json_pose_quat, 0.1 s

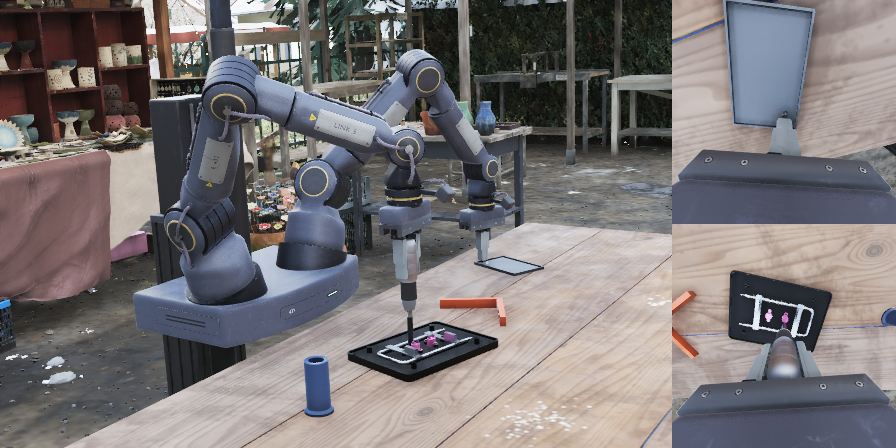R 464 -88 163, 1 0 -100, 4 -100 1, 35. L 299 536 23, 0 -1 -100, -38 -92 0, 0. Base. Camera 1277 -1398 583, -58 79 -21, 81 58 -6
{"right": {"position": [0.464, -0.088, 0.163], "rotation": [0.002, 1.000, 0.020, 0.003], "gripper": 0.035}, "left": {"position": [0.299, 0.536, 0.023], "rotation": [0.002, 0.981, -0.195, 0.001], "gripper": 0.000}, "base": [0.000, 0.000, 0.000]}

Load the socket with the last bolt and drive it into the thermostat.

{"right": {"position": [0.465, -0.089, 0.171], "rotation": [0.002, 0.999, 0.032, 0.004], "gripper": 0.000}, "left": {"position": [0.299, 0.536, 0.021]}}
